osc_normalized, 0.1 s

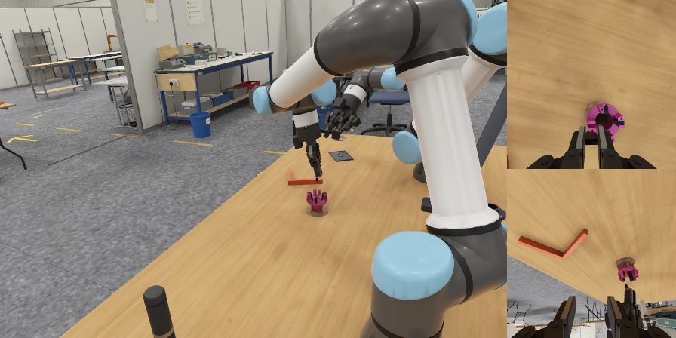R 407 -265 194, 30 63 -72, -89 45 3, 39. L 390 -55 137, -24 6 -97, -23 96 12, 14. Camera 34 938 586, 48 -79 -38, -87 -49 -8

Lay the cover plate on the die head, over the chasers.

[0.031, -0.144, -0.024, -0.051, 0.030, -0.007, -0.03, -0.004, -0.004, -0.041, 0.005, 0.000, -0.017, 0.81]
